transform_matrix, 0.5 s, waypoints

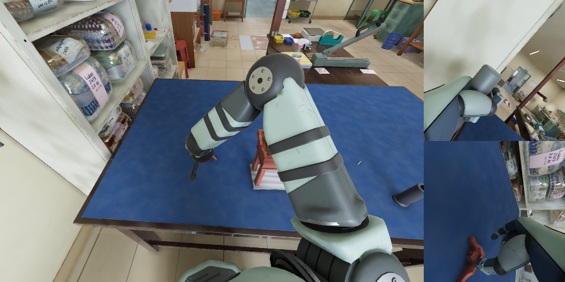R 545 -149 811, 21 -45 -87, 91 42 0, 27, tips 12 12 105, 12 66 105, 6 37 62, -8 33 56. L 591 307 1213, 17 -98 5, -99 -17 -3, 0, tips 29 -55 86, 17 -33 56, 4 -32 55, -8 -30 51. Base. Head -23 48. Camera 127 -28 1359, 62 -26 -74, -38 -92 0
right matrix: -0.366 0.906 0.214 0.545 0.785 0.423 -0.452 -0.149 -0.500 0.002 -0.866 0.811; gripper: 0.027; thumb: 0.012 0.012 0.105; index: 0.012 0.066 0.105; middle: 0.006 0.037 0.062; ring: -0.008 0.033 0.056
left matrix: -0.034 -0.986 0.166 0.591 0.049 -0.168 -0.985 0.307 0.998 -0.026 0.054 1.213; gripper: 0.000; thumb: 0.029 -0.055 0.086; index: 0.017 -0.033 0.056; middle: 0.004 -0.032 0.055; ring: -0.008 -0.030 0.051
base: 0.000 0.000 0.000
head: -0.394 0.837

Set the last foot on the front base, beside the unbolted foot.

right matrix: -0.363 0.908 0.211 0.551 0.786 0.420 -0.454 -0.163 -0.501 0.000 -0.866 0.784; thumb: 0.013 0.012 0.105; index: 0.013 0.066 0.105; middle: 0.006 0.037 0.063
left matrix: -0.034 -0.986 0.166 0.591 0.044 -0.167 -0.985 0.307 0.998 -0.027 0.049 1.214; thumb: 0.028 -0.057 0.085; index: 0.018 -0.039 0.047; middle: 0.005 -0.039 0.048; ring: -0.009 -0.038 0.045
head: -0.392 0.837
